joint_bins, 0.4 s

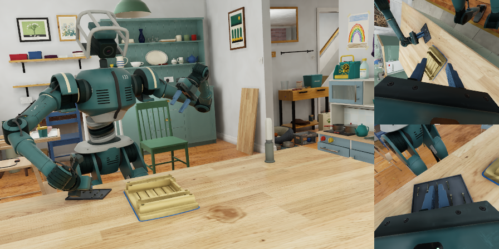R joints 55 50 -82 66 -52 98 -126, 362 -266 30, -61 61 -50, 71 70 0, 10. L joints 42 54 -18 120 108 -92 55, 375 173 290, 0 -70 -71, 0 71 -70, 48. Torso joints 372. Base. Camera 1581 -668 447, -79 58 -16, 60 80 -8

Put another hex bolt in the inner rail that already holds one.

124 126 124 130 129 120 125 23 125 128 128 128 127 129 126 111 131 128 128 128
